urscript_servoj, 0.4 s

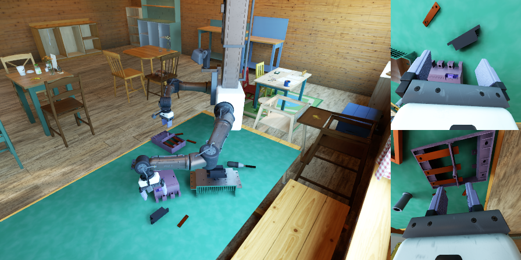R joints 92 8 -89 100 92 -90 -138, 434 72 174, 0 0 -100, 77 -64 0, 40. L joints 62 76 -55 68 68 -108 83, 417 706 140, -29 16 -94, 95 12 -27, 94. Torso joints 230. Base. Camera 203 1525 1024, 2 -85 -53, -100 -2 0
servoj([1.6104, 0.1387, -1.5600, 1.7486, 1.6081, -1.5777, -2.4042]) # right
rq_move(145) # right
servoj([1.0734, 1.3194, -0.9662, 1.1815, 1.1951, -1.8934, 1.4517]) # left
rq_move(1) # left
set_torso([0.230])
set_base([0.000, 0.000, 0.0000])

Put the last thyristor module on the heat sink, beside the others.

servoj([1.0528, 1.2394, -0.9996, 1.1583, 0.9936, -1.9406, 1.9112]) # left
set_base([0.000, 0.000, -0.0001])
